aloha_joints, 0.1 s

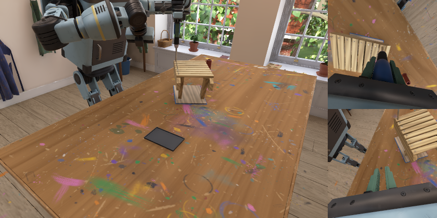R joints 97 43 -70 96 -61 88 115, 445 -130 317, -31 54 -78, 87 50 0, 15. L joints 106 50 -72 120 98 -105 -73, 399 221 331, 1 0 -100, -58 81 0, 36. Torso joints 472. Base. Camera 1076 -859 563, -50 71 -50, 81 58 2
[1.853, 0.875, -1.255, 2.096, 1.703, -1.839, -1.282, 0.33, 1.695, 0.746, -1.227, 1.676, -1.067, 1.534, 2.000, 0.14, 0.472, 0.000, 0.000, 0.000]

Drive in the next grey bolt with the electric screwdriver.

[1.597, 0.810, -0.959, 2.099, 1.611, -2.011, -1.268, 0.00, 1.695, 0.745, -1.227, 1.676, -1.067, 1.534, 2.001, 0.14, 0.472, 0.000, 0.000, 0.000]
